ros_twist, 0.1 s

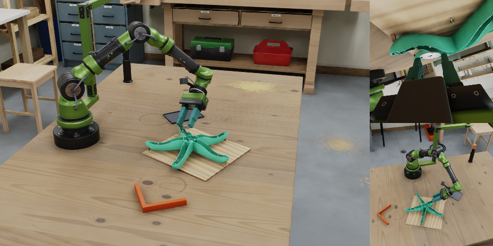R 400 94 70, -15 -80 -58, 94 -30 17, 40. Camera 789 -1380 809, -23 87 -44, 97 25 -1

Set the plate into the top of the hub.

twist: {linear: {x: 0.037, y: -0.075, z: 0.034}, angular: {x: 0.23, y: 0.28, z: -0.09}}
gripper: {position: 0.035}
